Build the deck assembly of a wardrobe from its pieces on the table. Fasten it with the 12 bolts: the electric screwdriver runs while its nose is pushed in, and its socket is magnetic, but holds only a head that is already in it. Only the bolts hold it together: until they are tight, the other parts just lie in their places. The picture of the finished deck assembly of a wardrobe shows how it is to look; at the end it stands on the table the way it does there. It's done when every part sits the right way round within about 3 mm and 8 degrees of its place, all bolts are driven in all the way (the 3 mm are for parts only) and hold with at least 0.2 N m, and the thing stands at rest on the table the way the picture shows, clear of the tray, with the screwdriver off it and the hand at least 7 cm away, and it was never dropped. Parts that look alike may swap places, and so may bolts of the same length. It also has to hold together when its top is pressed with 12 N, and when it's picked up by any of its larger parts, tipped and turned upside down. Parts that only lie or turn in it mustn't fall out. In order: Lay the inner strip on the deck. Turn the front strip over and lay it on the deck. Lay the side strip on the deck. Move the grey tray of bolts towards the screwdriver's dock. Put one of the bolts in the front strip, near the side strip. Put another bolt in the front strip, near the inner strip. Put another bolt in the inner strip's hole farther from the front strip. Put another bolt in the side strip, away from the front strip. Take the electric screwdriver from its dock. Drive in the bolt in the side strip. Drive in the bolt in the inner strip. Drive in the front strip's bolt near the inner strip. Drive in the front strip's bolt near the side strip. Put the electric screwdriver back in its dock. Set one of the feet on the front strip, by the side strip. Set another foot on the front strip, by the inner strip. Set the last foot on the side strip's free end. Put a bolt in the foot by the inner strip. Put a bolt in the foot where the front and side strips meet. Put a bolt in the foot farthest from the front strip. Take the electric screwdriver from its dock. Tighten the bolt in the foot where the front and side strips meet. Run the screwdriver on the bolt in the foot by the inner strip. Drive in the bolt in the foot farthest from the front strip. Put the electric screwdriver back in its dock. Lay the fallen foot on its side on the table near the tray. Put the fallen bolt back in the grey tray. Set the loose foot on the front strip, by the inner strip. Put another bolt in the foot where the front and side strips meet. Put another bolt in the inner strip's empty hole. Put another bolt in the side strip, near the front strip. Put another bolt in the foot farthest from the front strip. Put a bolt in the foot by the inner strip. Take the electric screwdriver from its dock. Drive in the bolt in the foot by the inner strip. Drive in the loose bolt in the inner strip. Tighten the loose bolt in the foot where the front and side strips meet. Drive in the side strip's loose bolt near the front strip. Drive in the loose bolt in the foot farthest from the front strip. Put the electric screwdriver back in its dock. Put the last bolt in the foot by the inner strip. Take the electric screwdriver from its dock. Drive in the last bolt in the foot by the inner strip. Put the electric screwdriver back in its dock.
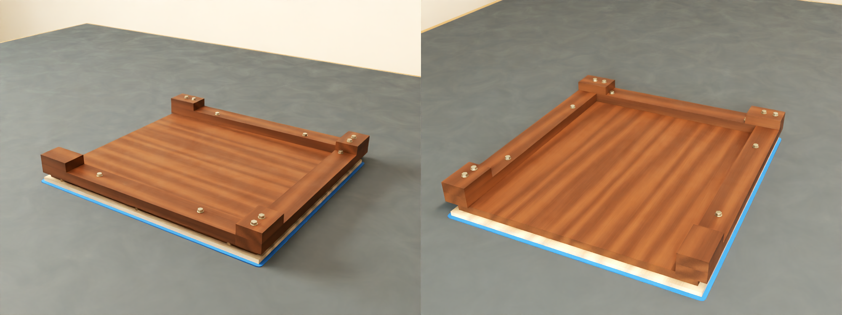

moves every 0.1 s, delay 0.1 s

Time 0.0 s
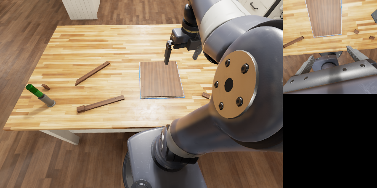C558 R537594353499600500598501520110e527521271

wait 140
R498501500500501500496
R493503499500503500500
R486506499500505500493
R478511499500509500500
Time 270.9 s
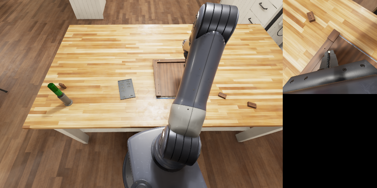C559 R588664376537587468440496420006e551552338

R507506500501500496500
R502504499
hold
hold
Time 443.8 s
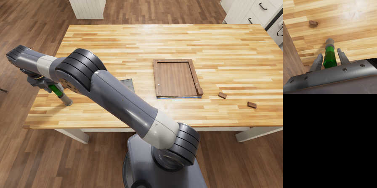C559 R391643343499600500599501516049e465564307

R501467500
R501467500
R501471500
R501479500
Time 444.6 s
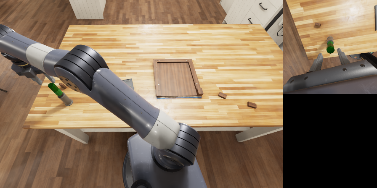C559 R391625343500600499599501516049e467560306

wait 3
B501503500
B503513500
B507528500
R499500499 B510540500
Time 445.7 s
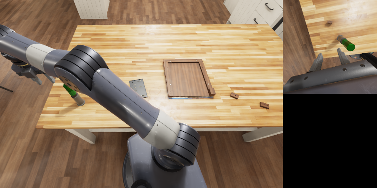C559 R386629342500600500599500515049e462564304

hold
hold
R500500499
hold
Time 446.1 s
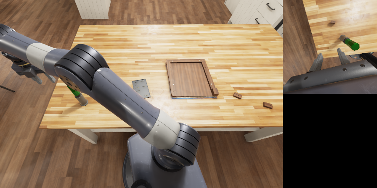C559 R387627344499600500599501516049e463562307

hold
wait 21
R501499499500500500503
R502501501500498501500
R502503503499494501506
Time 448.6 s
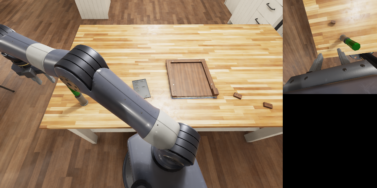C559 R387628344499600499599501516052e463562307

R504506508498487502500
R506512512497479504503
R509515516497473506500
R509517518497468508503
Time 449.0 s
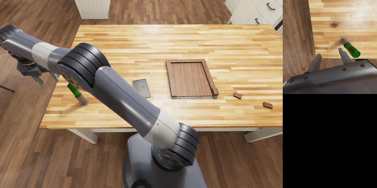C559 R390631347496600496594505534059e465563308

R510519519497465509500
R511522520498464511503
R510523522499464512500
R509522523501464513504
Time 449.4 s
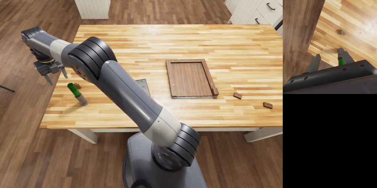C559 R392641357485598486558520579065e469565319

R508522523503466514500
R508523523505466515503
R508523523507466516500
R510523522509467516500
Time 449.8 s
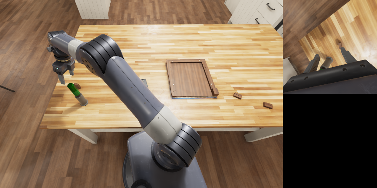C559 R395652368473594480506522597072e472570327

R510520521510471515500
R509518519509475514500
R506513514507481511500
R505509509506487507500
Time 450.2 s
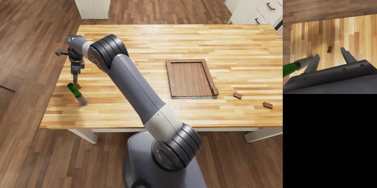C559 R398660376462590478466508594072e474573332

R503504504504493504500
hold
R501499500
hold
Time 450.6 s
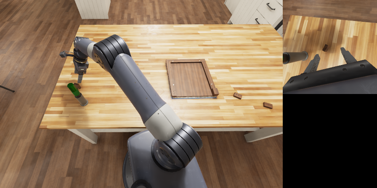C559 R400662379458588478454500589072e475575334

hold
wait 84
R501499499500500500492
R501500498502496499500
R500501496504492497486
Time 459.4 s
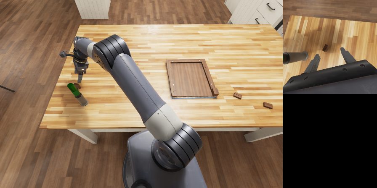C559 R400663379459588479454500589066e475575334

R498502493507485494500
R497503491511478491492
R496504490513474489500
R497504491514472488495
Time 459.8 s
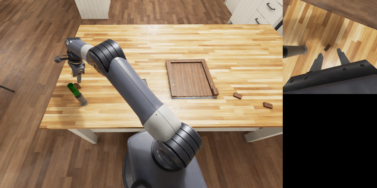C559 R398664376473595481432495573049e471577332

R497505492514472488500
R496505493513473489500
R497507494510479491500
R498508495508486494500
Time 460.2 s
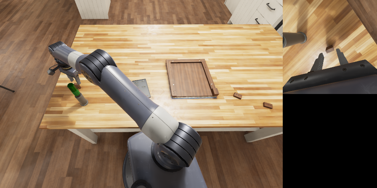C559 R396667372497600496407498536044e462583325

R500511497505492497500
R501512499
R501513499
R500512499500500500500
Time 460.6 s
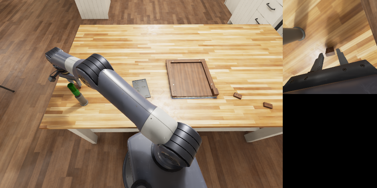C559 R396673372500600500404500529044e460586324

R500509500
R500505500
hold
R501499500500500500474
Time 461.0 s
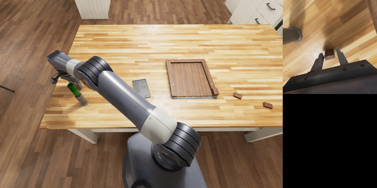C559 R396676372500600500404500529044e460588325

R501499500
hold
hold
hold
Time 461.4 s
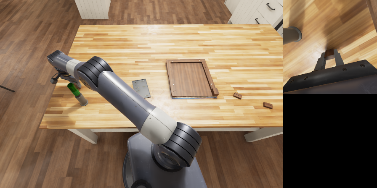C559 R396676372500600500404500529028e460589325

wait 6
R501498499
R501495499
R500490499
R500483498
R500476498
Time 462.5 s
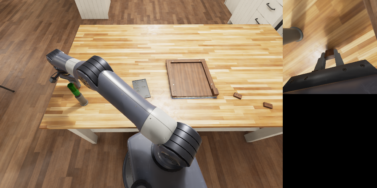C559 R395672372500600500404500529028e460587324

R500471499
R501473500
R502480500
R502488499
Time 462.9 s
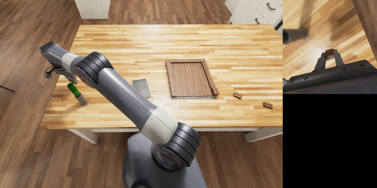C559 R395662372500600500404500529028e461582323

hold
hold
hold
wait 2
B500499500
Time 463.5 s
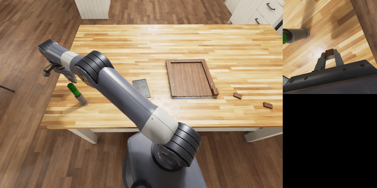C559 R395661372500600500404500529028e462581323

B498491500
B494476500
B491462500
B490455500
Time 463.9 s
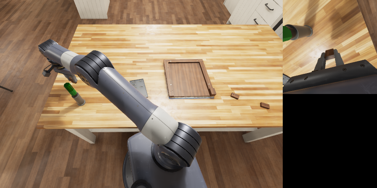C559 R404656371500600500404501529028e468576322

B491457500
B493468500
B496485500
hold
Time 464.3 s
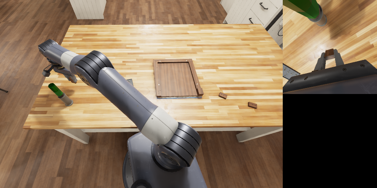C559 R399658370500600500404500529028e464578322

hold
hold
hold
hold
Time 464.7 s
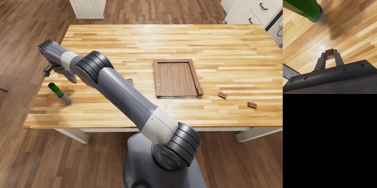C559 R399658370500600500404500529028e465579322

hold
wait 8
R504499501500501500500
R509500503500503500500
R518501506500506500500
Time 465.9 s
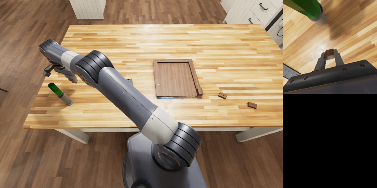C559 R400658371500600500405500530028e466578322

R527503510500509500500
R536503513500511500500
R544503514500514500500
R548502515500515500500
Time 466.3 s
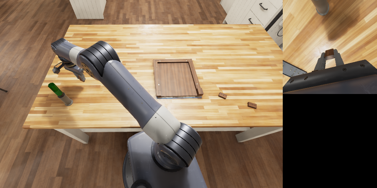C559 R413660376500600500410500544028e471571324

R549503516500515500500
R547504516501515500500
R547505517501516500500
R547504517500515500500
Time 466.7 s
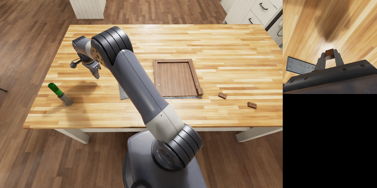C559 R433662383500600500423500564028e482562328

R548503517500515500500
R547502516500515500500
R548502516500516500500
R548502515500516500500
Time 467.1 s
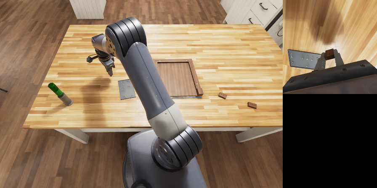C559 R454664391499600500440500580028e492558332

R548503515500515500500
R548503515500514499500
R549504515500515499500
R546505515501515500500
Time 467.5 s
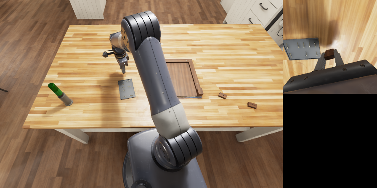C559 R474665398500600500460500591028e502556336

R540508513501513500500
R531510510500510500500
R522511507500507500500
R513510504
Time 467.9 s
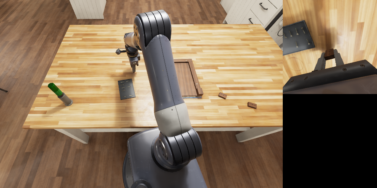C559 R491670404499600500478500598028e511557342

R505508501
R502506500
R501503500
R501501499500501500500
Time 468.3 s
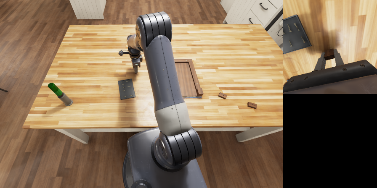C559 R492673405500600500478500598028e511559343

hold
hold
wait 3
R501499499500500500515
hold
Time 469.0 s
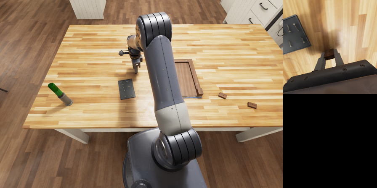C559 R492673404500600500479500598028e511559343

hold
R500499500
hold
hold
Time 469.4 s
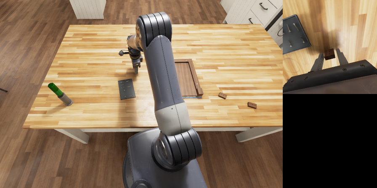C559 R492673405500600500479500598043e511559343

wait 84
R501498499
R501496499500500500504
R500492500
R500488500500499499503
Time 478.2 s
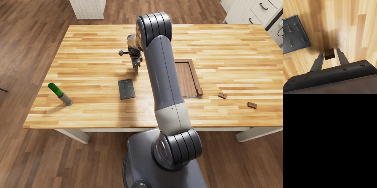C559 R492672405500600500479500598047e511559343

R499485499500499494500
R498485497499499489503
R495487497499498483500
R494489497500498476503
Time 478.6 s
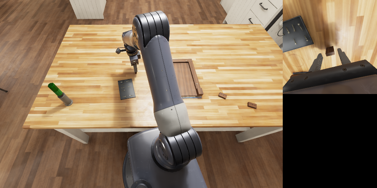C559 R492667404512599499478504597052e509557341

R493491497504499472500
R493491497507499470500
R493492497509500473500
R494493498510500477500
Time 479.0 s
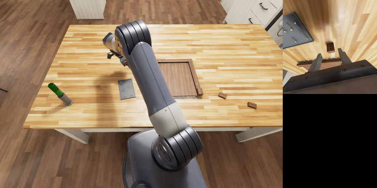C559 R488663403551586506478506597055e496564340

R496495499508500484500
R497497500506499489500
R499498500504499494500
hold
